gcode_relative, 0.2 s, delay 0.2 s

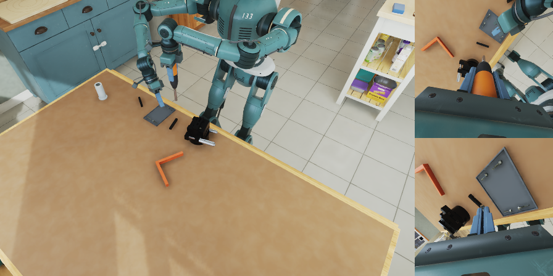R 478 -170 84, 14 51 -85, -38 -76 -52, 3. L 473 -67 308, 0 0 -100, -94 -35 0, 35. Base. Camera 1122 616 1019, -50 -39 -77, -61 79 0

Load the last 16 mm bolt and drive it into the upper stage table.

T1 G91 G1 X-0.6 Y8.1 Z7.6 A4.5 B-12.1 C10.1 S0.5
T2 G91 G1 X-0.4 Y-0.2 Z-0.6 A0.0 B0.0 C0.0 S25.7
